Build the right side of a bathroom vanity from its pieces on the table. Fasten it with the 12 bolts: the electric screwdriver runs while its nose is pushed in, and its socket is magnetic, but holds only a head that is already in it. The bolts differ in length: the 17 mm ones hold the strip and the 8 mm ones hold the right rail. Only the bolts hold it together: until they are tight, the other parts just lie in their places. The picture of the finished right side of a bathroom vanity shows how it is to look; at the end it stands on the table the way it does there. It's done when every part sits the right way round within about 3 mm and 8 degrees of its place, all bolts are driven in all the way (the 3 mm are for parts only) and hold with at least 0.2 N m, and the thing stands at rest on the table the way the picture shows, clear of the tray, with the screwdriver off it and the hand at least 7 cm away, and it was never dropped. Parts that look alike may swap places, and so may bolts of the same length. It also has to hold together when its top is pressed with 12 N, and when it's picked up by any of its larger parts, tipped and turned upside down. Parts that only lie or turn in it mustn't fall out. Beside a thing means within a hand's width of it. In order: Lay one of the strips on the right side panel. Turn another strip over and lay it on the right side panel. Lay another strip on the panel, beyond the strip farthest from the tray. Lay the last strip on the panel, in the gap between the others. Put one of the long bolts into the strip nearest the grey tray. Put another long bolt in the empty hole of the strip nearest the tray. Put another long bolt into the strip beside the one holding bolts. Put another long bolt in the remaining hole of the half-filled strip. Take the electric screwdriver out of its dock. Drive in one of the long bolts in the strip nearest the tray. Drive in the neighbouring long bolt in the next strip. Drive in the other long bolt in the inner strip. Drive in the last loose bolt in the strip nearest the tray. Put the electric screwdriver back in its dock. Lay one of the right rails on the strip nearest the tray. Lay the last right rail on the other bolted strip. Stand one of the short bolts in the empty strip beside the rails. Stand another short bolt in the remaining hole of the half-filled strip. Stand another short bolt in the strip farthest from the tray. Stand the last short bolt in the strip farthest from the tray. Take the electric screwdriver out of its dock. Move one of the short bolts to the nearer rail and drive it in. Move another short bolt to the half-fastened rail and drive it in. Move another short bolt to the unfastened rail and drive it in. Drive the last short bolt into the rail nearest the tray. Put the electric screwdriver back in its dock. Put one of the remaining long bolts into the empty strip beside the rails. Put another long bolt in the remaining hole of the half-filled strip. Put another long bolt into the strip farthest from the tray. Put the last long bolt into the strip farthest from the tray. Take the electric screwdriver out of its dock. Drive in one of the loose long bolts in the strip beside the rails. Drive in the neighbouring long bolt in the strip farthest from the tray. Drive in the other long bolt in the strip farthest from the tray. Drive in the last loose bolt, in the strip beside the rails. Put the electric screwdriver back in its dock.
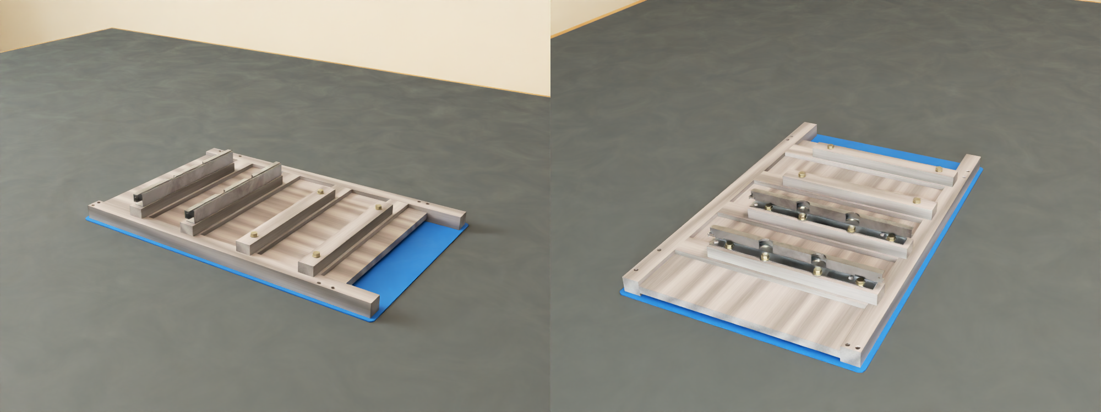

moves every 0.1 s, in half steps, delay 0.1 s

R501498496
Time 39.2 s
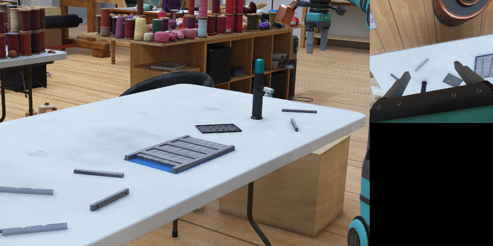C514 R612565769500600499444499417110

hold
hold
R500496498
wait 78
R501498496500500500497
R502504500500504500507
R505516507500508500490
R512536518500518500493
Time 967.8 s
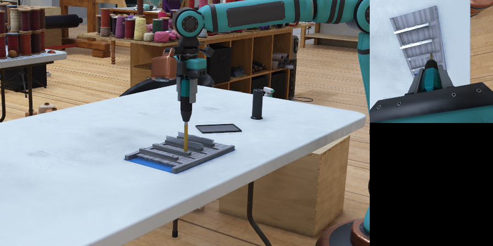C514 R502596696501600500580499440034

hold
R502502500
hold
hold
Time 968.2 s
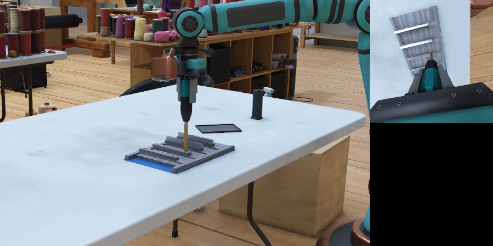C514 R502596696501600500580499440034

hold
hold
hold
hold
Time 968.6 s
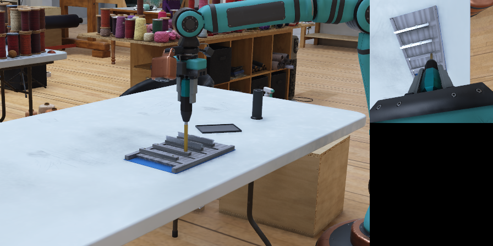C514 R502596696501600500580499440034

hold
R502500500
R502496500
R502494500
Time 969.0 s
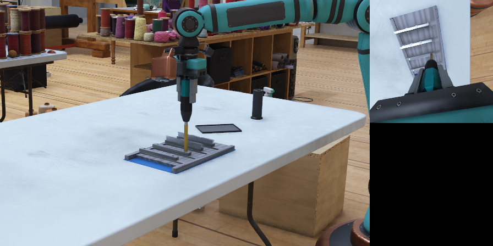C514 R502596696501600500580499440034

R502494500
R502494500
hold
hold
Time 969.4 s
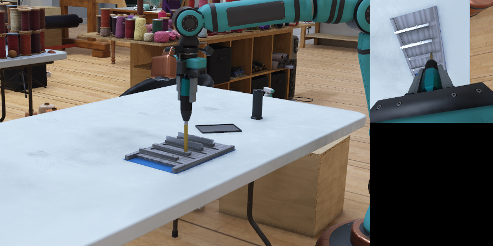C514 R502595696501600500580499440034

hold
hold
hold
hold
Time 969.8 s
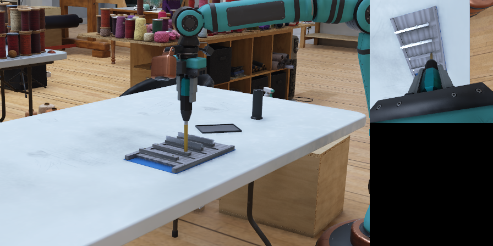C514 R502595696501600500580499440034

hold
hold
hold
hold
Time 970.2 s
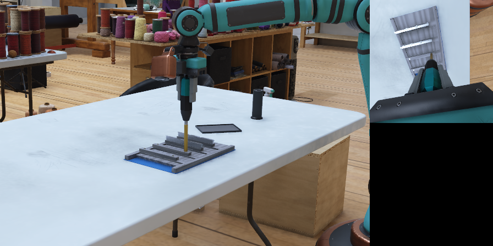C514 R502595696502600500580499440034

hold
hold
hold
hold
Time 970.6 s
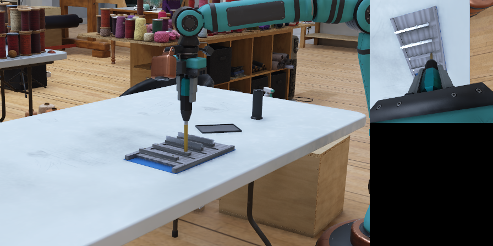C514 R502595696502600500580499440034

R502496500500498502500
R502496500500494502500
R502494500
R502490500500494502500
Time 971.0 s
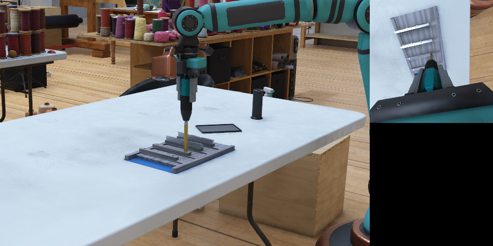C514 R502595696501600500581499442034

R502486500
R502480500
R504478501
R504484501
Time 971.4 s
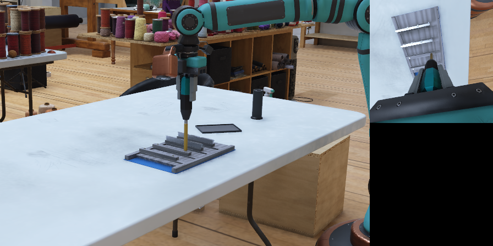C514 R502594696501600500582499443034

hold
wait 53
R502488500
R502474500
R504456503
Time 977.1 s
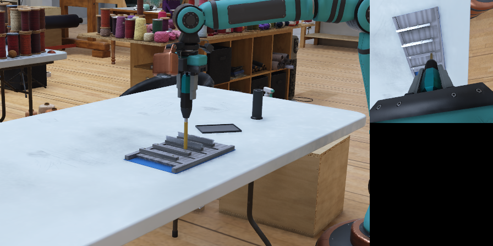C514 R502593696501600500582499443034

R509436509
R519432533
R537442566
R553460595
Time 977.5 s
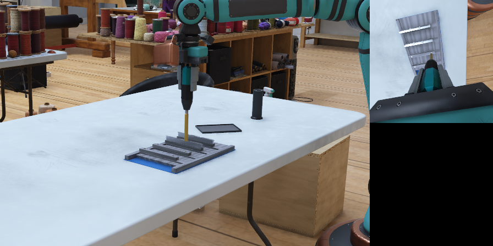C514 R503585697501600500582499443034

R562470614
R569476621500498500500
R570478626
R572480626
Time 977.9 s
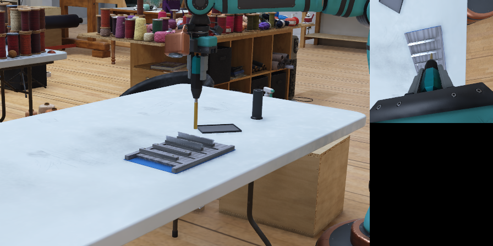C514 R511580713500600499582499443034

R570480626502498498500
R570482626
R568482627
R568484627
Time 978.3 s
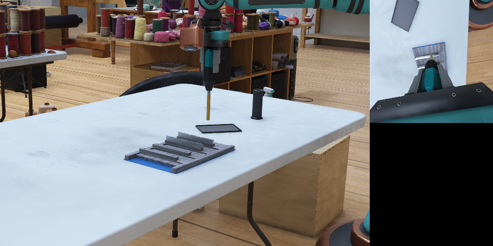C514 R521578733501600499583499444034

R570482628500498500500
R570482628
R570482628
R568480627502498500500
